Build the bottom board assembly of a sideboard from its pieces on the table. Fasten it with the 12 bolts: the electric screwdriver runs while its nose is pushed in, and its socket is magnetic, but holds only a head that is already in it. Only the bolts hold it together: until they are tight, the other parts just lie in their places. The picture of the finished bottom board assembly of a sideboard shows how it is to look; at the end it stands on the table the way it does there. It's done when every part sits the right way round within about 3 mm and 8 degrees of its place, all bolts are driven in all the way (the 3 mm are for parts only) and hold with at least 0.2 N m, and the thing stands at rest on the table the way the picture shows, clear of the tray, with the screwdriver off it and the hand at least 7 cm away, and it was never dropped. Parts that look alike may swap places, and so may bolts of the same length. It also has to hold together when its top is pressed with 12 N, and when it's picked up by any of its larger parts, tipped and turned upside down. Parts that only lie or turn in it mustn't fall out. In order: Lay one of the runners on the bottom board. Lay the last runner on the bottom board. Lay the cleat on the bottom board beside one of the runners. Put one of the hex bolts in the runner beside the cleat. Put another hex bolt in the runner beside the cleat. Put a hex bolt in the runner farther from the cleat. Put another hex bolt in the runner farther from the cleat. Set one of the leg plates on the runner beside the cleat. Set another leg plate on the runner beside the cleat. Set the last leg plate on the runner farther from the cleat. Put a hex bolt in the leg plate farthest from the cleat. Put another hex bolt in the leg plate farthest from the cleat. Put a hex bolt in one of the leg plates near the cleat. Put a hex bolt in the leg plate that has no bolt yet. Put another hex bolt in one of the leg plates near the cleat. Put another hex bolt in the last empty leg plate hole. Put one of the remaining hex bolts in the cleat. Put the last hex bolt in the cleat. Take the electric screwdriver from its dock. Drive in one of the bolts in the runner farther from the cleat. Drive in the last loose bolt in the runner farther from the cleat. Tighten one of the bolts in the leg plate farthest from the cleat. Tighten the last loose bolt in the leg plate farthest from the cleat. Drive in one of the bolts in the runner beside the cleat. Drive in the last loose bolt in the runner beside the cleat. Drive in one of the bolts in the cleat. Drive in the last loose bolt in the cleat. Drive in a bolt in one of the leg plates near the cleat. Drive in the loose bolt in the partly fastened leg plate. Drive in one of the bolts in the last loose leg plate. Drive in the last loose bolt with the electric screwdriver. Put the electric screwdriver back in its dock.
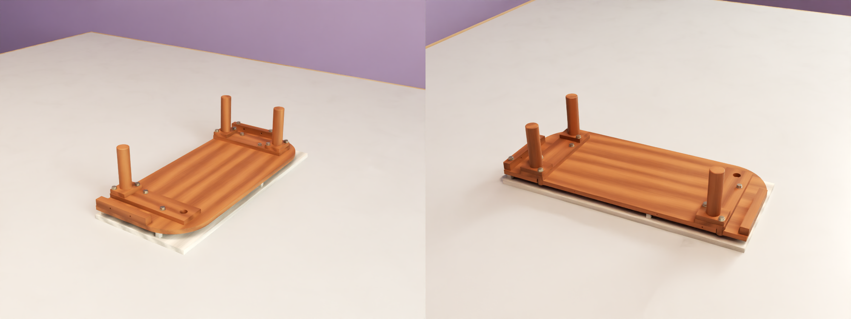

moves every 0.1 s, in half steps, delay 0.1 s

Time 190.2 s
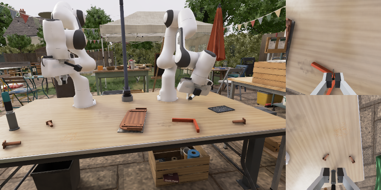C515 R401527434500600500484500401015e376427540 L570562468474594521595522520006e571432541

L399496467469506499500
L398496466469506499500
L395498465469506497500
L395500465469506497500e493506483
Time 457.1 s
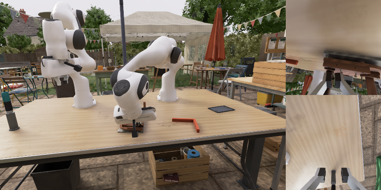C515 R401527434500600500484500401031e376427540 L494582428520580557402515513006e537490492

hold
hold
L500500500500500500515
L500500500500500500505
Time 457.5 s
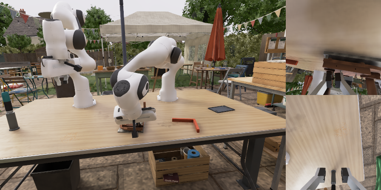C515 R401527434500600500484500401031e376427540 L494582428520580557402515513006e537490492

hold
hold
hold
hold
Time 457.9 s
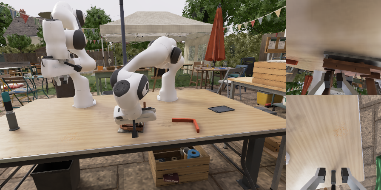C515 R401527434500600500484500401031e376427540 L494582428520580557402515513011e537490492

hold
L500498500
L499496498
L500490496
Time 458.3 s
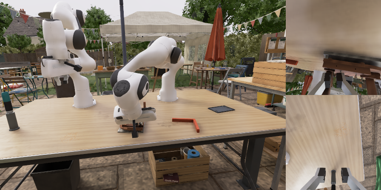C515 R401527434500600500484500401031e376427540 L494582428520580557402515513011e537490492

L499484494
L500474491
L500466488
L508458486500498500500
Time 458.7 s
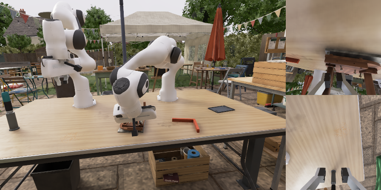C515 R401527434500600500484500401031e376427540 L494579427520580557402515513011e537490492

L521454484501494502500
L543458478501486502500
L561468477504476503500
L572476480506462503500
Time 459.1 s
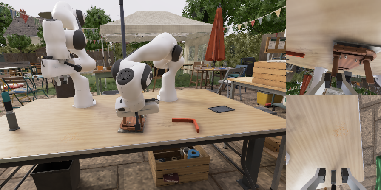C515 R401527434500600500484500401031e376427540 L498570424516580558401514508011e540487492

L574480484509450504500
L571484488512440505500
L567484492512436505500
L567488497514436504500e565468509
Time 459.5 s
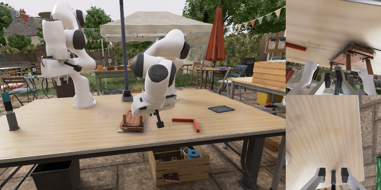C515 R401527434500600500484500401031e376427540 L513566420494577564404513476011e552483491

L565488502516436505500
L565492505520436503500
L566492507522436502500
L562492509524436502500
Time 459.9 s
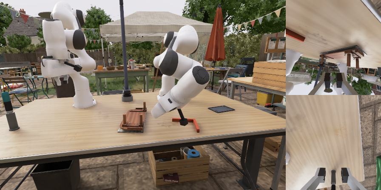C515 R401527434501600500484500401031e376427540 L527563420463569562424516437011e565476493

L563492510524436502500
L562494513527438503500
L561492514529438502500
L562496516530440504500
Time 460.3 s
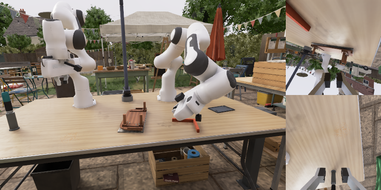C515 R401527434501600500484500401031e376427540 L539562423436558550459529414011e577469498

L560496517531442506500
L559498520533444506500
L558494518535444505500
L558496518535444505500
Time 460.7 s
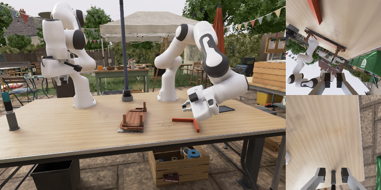C515 R401527434501600500484500401031e376427540 L552561426417546530496549413011e585464505

L559498520536446507500
L559498524538446511500
L556498526539446512500
L556502526539446512500
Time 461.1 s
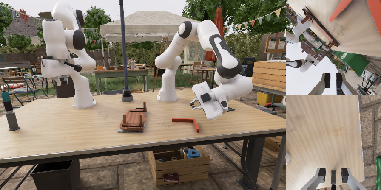C515 R401527434501600500484500401031e376427540 L564560431407537505524571433011e590458512

L553502525537448513500
L553502525538450515500
L551502526539450517500
L551502529539452520500
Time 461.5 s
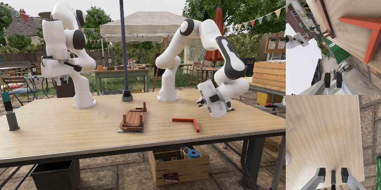C515 R401527434501600500484500401031e376427540 L575561436407530478535588469011e593453518

L552502531539452520500
L550504532538452522500
L547504531538452522500
L548508533539452524500
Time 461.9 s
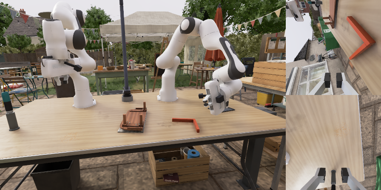C515 R401527434501600500484500401031e376427540 L586561442415526454526596507011e595449525

L550506532537454525500
L546508534535454526500
L546508534534454527500
L543508536535452529500
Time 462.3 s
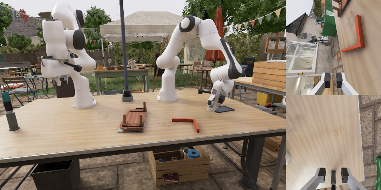C515 R401527434501600500484500401031e376427540 L596563449430527434500593538011e594445530

L544508537534452532500
L542508538532454532500
L543514540532454532500
L541514541532452532500
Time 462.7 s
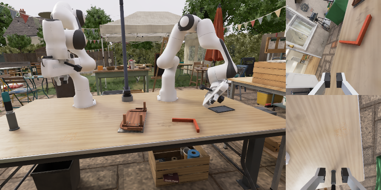C515 R401527434500600500484500401031e376427540 L605564457449530420463577553011e593442535

L538512543530452533500
L535512542529452534500
L533514543527450535500
L533516543527450535500
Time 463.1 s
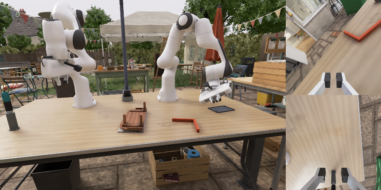C515 R401527434500600500484500401031e376427540 L613567466470539413429551548011e591438539

L533516543525450536500
L530518545525450536500
L527518549523450537500
L527520552522452536500
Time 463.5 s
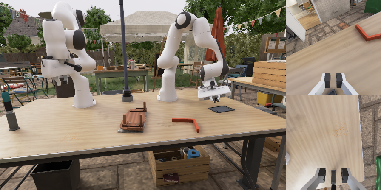C515 R401527434500600500484500401031e376427540 L619571475490549414405521523011e588436542

L524524555519454533500
L522526559516460528500
L517526559513468523500
L512522553508480514500
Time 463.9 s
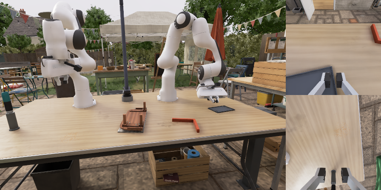C515 R401527434500600500484500401031e376427540 L624575487504560420401495491011e588436544

L507518542507488508500
L506512527
L503506514
hold
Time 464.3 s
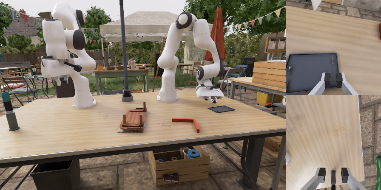C515 R401527434500600500484500401031e376427540 L626579496508564424403488480011e590436545

hold
hold
hold
hold
L500500500
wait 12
L501502497
L501506493
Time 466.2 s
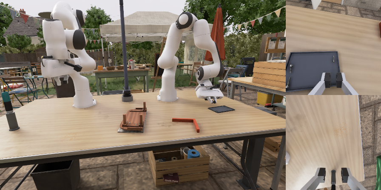C515 R401527434500600500484500401031e376427540 L626579497508564424403489480011e590436545

L500516484
L500526472498500501500
L501530465
L501528465
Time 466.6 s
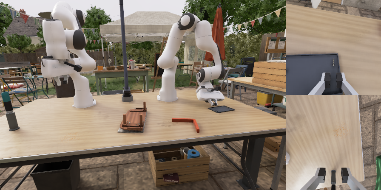C515 R401527434500600500484500401031e376427540 L627583493508564423403488480011e593439542

L502522471
L503516480
L504510486
L502506492500504500500
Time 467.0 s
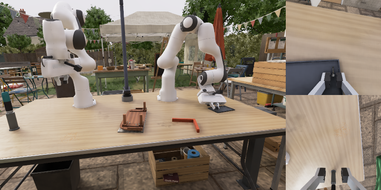C515 R401527434500600500484500401031e376427540 L627588487508564423403488480011e597443537

L502504495500510500500
L503500496500516500500
L503498498501518497500
L503500501502518495500
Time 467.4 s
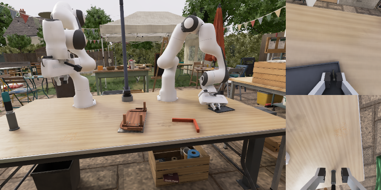C515 R401527434500600500484500401031e376427540 L628588486501564423401488488011e598444536

L501502502501514490500
L500502500501508486500
L499502498501502486500
L499500498500500488500
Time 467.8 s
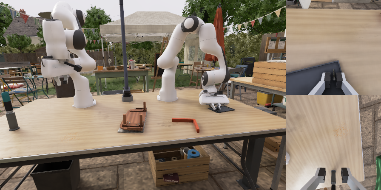C515 R401527434500600500484500401031e376427540 L628588486500564424400496497011e598444536

hold
L501500502
hold
L500500500500500500489
L500500500
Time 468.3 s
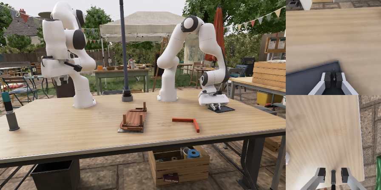C515 R401527434500600500484500401031e376427540 L628589486502565424400500497011e598444535

hold
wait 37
L500500500
L500498500
L499490498
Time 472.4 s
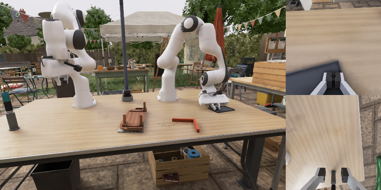C515 R401527434500600500484500401031e376427540 L628588486502564424400500497006e598444535

L498480497
L499470489
L498464476
L495460455497506495500
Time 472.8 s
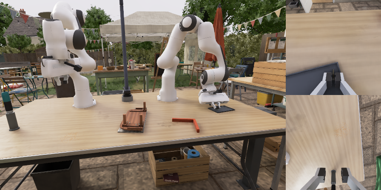C515 R401527434500600500484500401031e376427540 L628585485502564424400500497006e595442537

L489462435496514489500
L483468425492524482500
L478472420488536475500
L477476421484544468500
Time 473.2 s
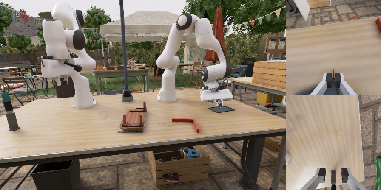C515 R401527434500600500484500401031e376427540 L626577473500562422400508506006e590439537

L474478425482550464500
L470480430480552461500
L466482432480552461500
L464482435477552460500
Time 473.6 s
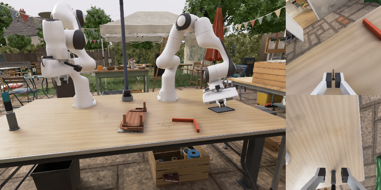C515 R401527434500600500484500401031e376427540 L620573457486554417414535537006e589441533

L459482438477552463500
L456484442477552463500
L453484441474552462500
L450484443474552462500
